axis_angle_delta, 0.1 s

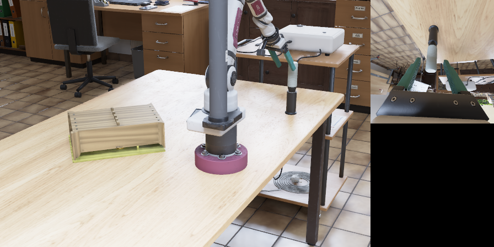R -24 -514 965, -19 -54 -82, 94 -34 0, 60. Camera -715 1460 1517, 47 -81 -35, -87 -49 -2

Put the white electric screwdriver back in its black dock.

done
